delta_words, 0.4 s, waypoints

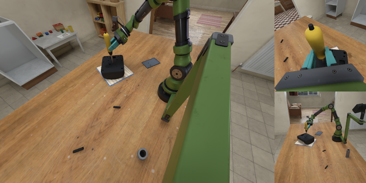R -181 320 594, -76 53 -37, -43 0 90, 33. Camera 537, 0 81 59, 100 0 0

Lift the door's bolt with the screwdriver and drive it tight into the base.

R left 2 up 19 tipaway 0 close 32
